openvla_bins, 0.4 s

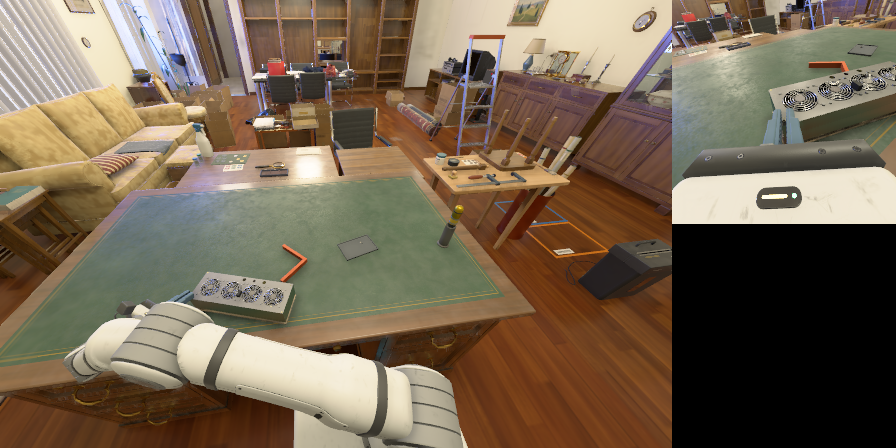R -459 223 692, 39 -35 85, 91 28 -31, 6. Base. Camera 709, 0 -75 -66

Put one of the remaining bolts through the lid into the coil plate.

128 128 128 128 128 128 44 128 128 128
